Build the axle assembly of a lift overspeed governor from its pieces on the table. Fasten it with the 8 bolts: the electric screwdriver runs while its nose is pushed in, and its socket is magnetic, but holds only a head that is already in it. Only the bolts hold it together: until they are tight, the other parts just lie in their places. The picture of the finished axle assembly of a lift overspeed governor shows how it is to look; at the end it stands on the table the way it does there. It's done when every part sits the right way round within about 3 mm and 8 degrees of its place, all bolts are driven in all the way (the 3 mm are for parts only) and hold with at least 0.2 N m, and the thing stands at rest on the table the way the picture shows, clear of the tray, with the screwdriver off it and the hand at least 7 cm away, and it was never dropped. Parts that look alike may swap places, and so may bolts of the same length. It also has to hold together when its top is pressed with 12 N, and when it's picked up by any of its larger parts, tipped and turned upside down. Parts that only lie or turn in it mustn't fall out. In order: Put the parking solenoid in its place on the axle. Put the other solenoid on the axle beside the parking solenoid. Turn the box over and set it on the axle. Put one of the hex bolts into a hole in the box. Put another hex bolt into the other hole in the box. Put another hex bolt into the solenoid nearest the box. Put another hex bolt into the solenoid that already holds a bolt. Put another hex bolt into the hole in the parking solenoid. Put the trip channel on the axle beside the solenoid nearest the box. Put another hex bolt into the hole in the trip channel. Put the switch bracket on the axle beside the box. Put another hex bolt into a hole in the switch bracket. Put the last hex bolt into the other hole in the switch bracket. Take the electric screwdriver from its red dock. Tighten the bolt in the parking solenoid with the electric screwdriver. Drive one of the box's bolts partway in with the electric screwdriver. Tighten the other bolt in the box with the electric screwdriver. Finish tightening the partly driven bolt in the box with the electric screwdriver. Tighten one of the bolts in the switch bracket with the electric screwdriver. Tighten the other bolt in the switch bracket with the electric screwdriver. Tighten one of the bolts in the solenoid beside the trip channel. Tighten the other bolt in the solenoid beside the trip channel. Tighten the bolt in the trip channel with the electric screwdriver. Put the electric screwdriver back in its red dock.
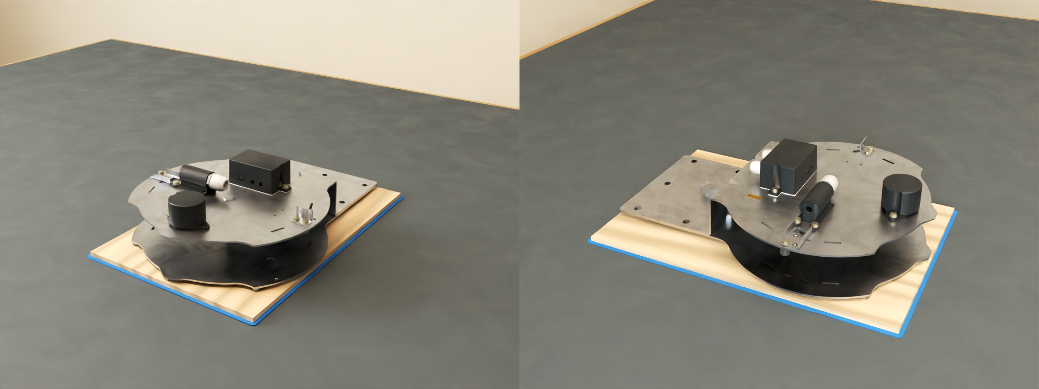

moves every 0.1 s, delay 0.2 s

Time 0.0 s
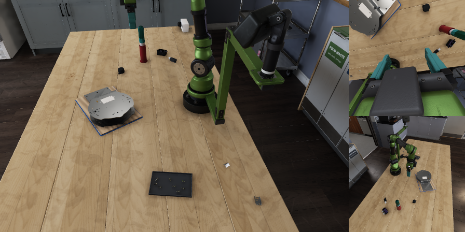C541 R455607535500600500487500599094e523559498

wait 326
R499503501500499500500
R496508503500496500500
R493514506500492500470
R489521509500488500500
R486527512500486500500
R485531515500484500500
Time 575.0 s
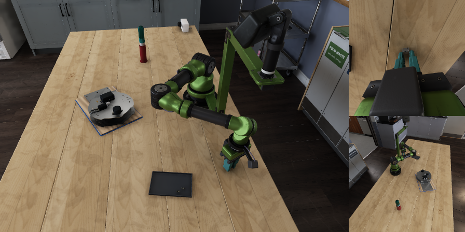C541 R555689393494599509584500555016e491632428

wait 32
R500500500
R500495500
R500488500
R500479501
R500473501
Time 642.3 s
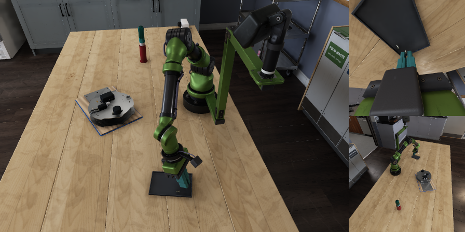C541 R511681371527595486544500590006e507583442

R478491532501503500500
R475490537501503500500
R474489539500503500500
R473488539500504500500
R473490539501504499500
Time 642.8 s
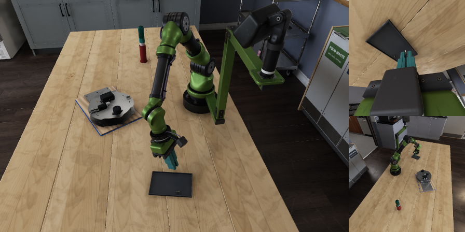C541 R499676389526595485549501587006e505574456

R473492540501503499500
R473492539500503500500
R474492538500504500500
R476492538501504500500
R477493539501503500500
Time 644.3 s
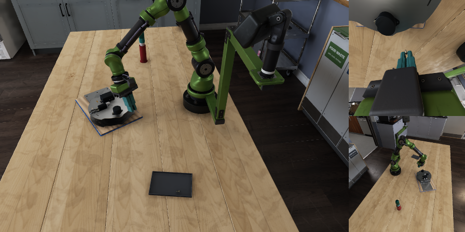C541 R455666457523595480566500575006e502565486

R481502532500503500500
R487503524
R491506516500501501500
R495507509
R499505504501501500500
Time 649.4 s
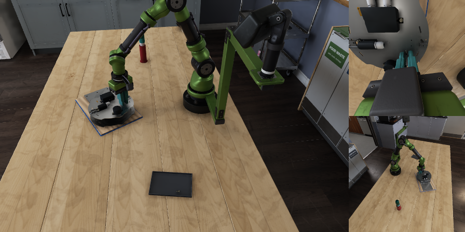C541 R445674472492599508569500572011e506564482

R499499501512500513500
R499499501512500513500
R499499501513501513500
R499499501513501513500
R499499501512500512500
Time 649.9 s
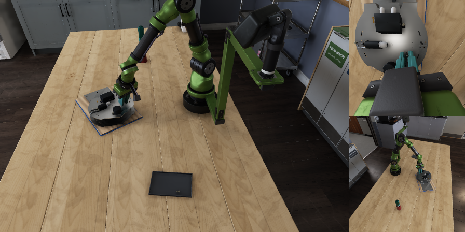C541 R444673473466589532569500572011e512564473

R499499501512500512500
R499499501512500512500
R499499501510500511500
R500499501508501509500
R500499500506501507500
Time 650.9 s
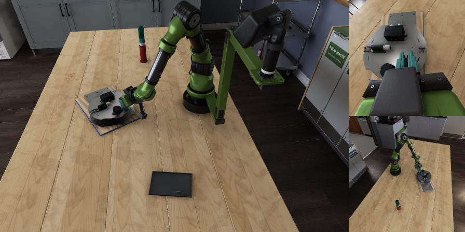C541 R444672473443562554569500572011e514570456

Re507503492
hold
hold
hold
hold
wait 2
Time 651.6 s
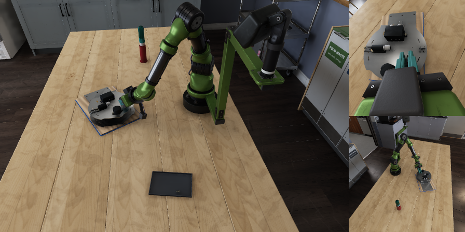C541 R444672473443562554569500572011e516571454

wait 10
R500500500502500502500
R499500500505500505500e498506492
R500500501507500507500
R500499501509500509500e495512484
R500500500511500511500e493517481
R500500500511500512500e492520479
R500500500510500510500e493518482
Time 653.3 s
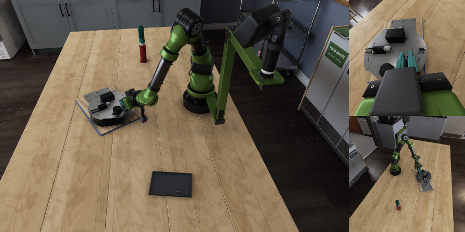C541 R444672474436545562569499572011e514577446

R500500500508500508500e492515487
R500500500505500506500
R500500500503500504500e496508494
R500500500502500502500
hold
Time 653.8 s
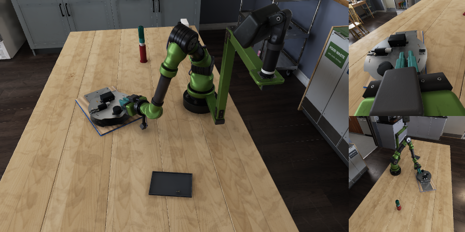C541 R444672473431527566569500572011e511584439

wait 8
R500500500500500500489
hold
hold
hold
hold
hold
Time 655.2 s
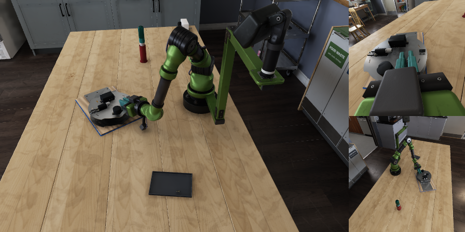C541 R444672473430526567569500572006e511584439

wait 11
R500499500
R500494500e497493508
R500488500e496487515
R501487500501500498500
R502490499502499497500e500489513
R502494498502499496500
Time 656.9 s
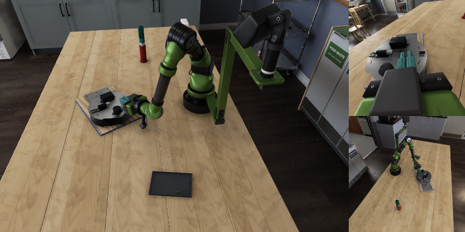C541 R444668473430527567569499572006e510580444

R503498498503499494500e498494508
R504500496504498492500e496495509
R506500495505498491500e496495510
R506500495505497491500
R506500494505497490500
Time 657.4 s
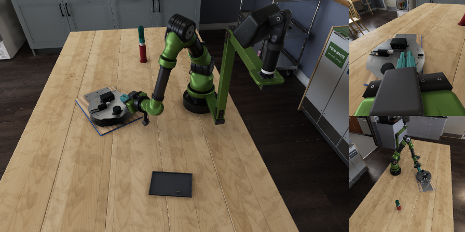C541 R446667472432531567566485574006e508577449

R506499494505497490500
R506499495505497490500
R505500496505497490500
R505500496505497489500
R505500496505497489500
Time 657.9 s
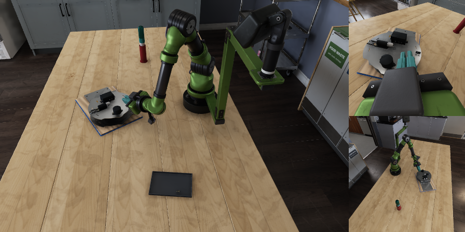C541 R449666469434537566556466575006e510574452

R505501496505497490500
R505501496504496490500
R506500496504496489500
R506500497505496489500
R505500496505496489500
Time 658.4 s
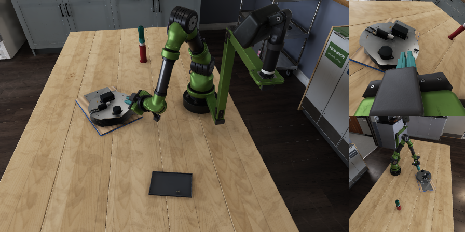C541 R452667467438544565542449575006e512572455

R505501496504496489500
R506501496504496489500
R506501498504496489500
R506501498504495489500
R506501498504495489500
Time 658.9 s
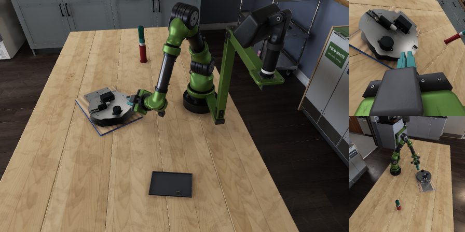C541 R455667465443551564524435572006e513570457

R506501498505495489500
R506502498504495489500
R506502498504495488500
R506502497504495488500
R505502497503494489500
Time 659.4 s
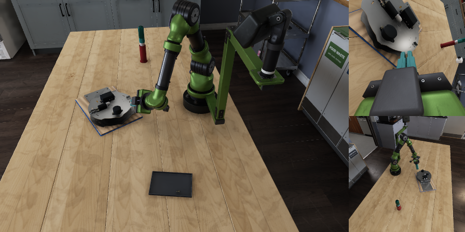C541 R458668464448557564504427568006e513569460

R504502498503494489500
R505502499503494488500
R505502498503494488500
R504501498503494488500
R504501498502494488500
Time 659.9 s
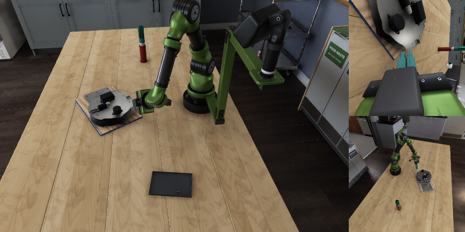C541 R461669463454564562480425562006e513568462

R504501498502493488500
R504500498502493488500
R504500498502493488500
R504501498502493488500
R504501499501492488500
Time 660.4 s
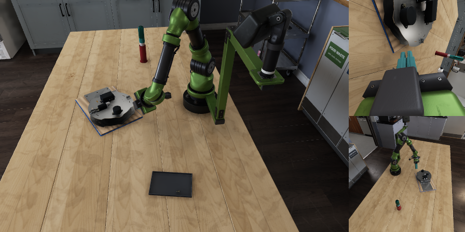C541 R464669461463571559453430554006e513566465

R504501499500492488500
R504501500501492488500
R503500500501492487500
R503500499500492487500
R503500499499491488500
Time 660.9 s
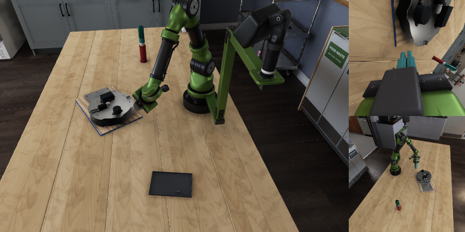C541 R466670461472578556430443543006e513565468

R502500500499491488500
R501500500499491488500
R500499500498490488500
R500498500497490489500
R500499501497490489500
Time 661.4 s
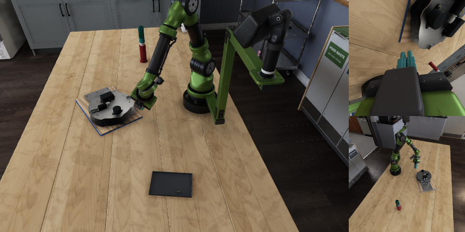C541 R467669461481585550412463530006e512564472

R499499502497489489500
R498499502496489489500
R498498502496489489500
R497497502495488490500
R496497503495488490500
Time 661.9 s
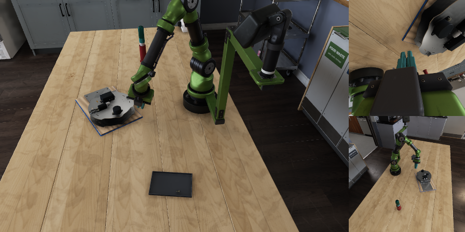C541 R466669462491591541402484513006e513563476

R495497504494488490500
R495497506493487491500
R494497507493486493500
R493498509493486493500
R492498511492486494500
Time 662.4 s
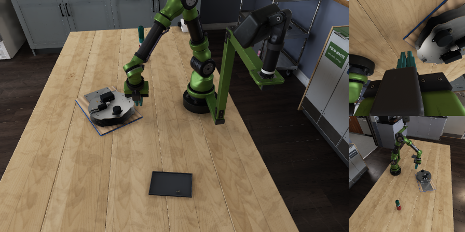C541 R464667464498595530400501492006e513562481

R489498512491486495500
R487498514491486496500
R486499518492485498500
R487499521492486500500
R488501522493488501500
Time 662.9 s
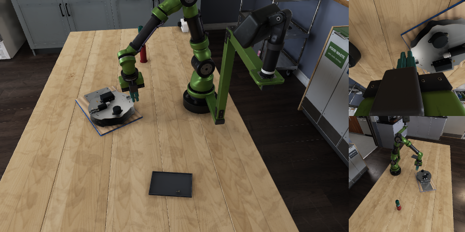C541 R457666472501599513408506462006e513561487

R490502521494489501500
R493504516496492501500
R495505510498495501500
R498504505499498501500
hold
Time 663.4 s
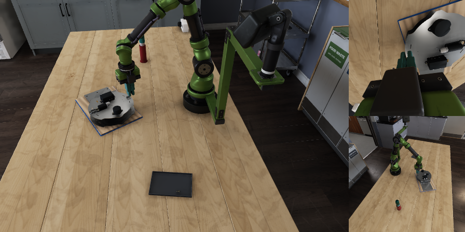C541 R452668481499600503416500446006e513561491

R500500500500500500500
hold
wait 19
R500504499
R500510498
R500512499
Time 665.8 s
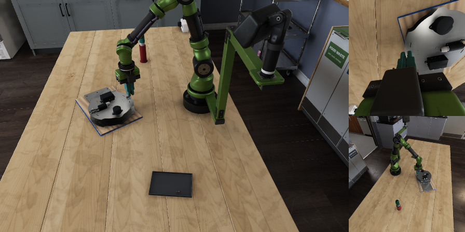C541 R452668481498600503416500446006e512561491

R499510500
R499508500
R500505500
R500503500
R500503500
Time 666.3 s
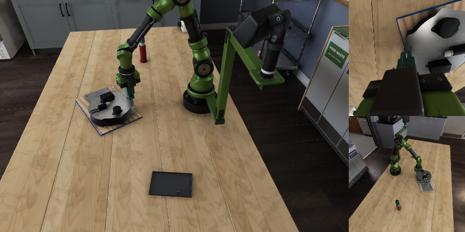C541 R452673481498600503416500446006e508563490

R500503500
hold
hold
hold
hold
R501501500
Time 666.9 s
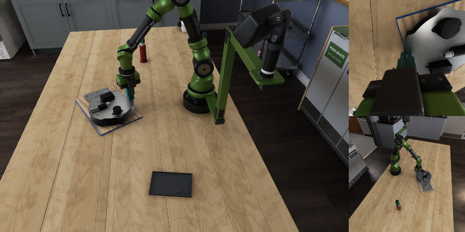C541 R452675481498600503416500446006e508563490

hold
hold
hold
hold
R500501500
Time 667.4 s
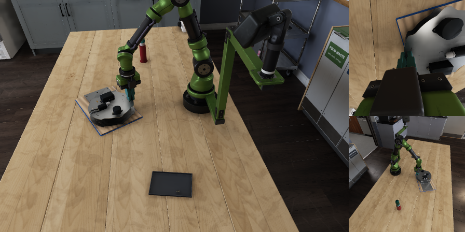C541 R452675481498600503416500446006e508563490

R500503500
R500503500
R500503500
R501502500
R500502500
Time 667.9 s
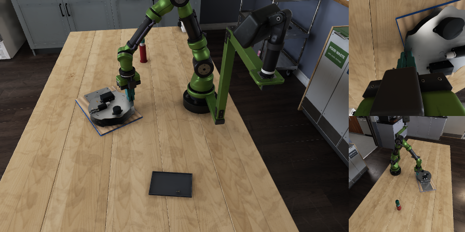C541 R452675481498600503416500446006e507563490

hold
hold
R500502499
hold
R501502499
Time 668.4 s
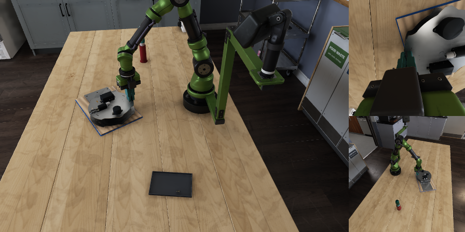C541 R452675481498600503416500446006e507563490

hold
hold
hold
R500502500
hold
R500501500499500500515
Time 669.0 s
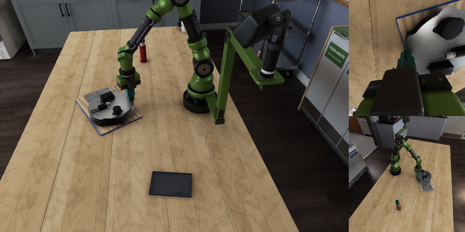C541 R452675481498600503416500446006e507563490

R500501500499500500504
hold
hold
hold
hold
